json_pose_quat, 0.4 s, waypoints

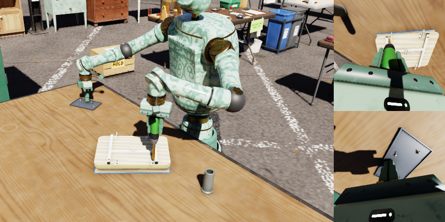R 549 -320 20, 0 0 -100, 6 100 0, 3. L 470 387 194, 0 0 -100, 76 -64 0, 33. Base. Camera 963 1350 849, -43 -77 -47, -89 46 6
{"right": {"position": [0.549, -0.320, 0.020], "rotation": [0.002, 0.032, 0.999, 0.000], "gripper": 0.003}, "left": {"position": [0.470, 0.387, 0.194], "rotation": [0.001, 0.907, 0.421, -0.001], "gripper": 0.033}, "base": [0.000, 0.000, 0.000]}

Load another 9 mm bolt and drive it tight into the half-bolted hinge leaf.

{"right": {"position": [0.554, -0.315, 0.027], "rotation": [0.002, 0.032, 0.999, 0.001], "gripper": 0.005}, "left": {"position": [0.470, 0.387, 0.195], "gripper": 0.023}}
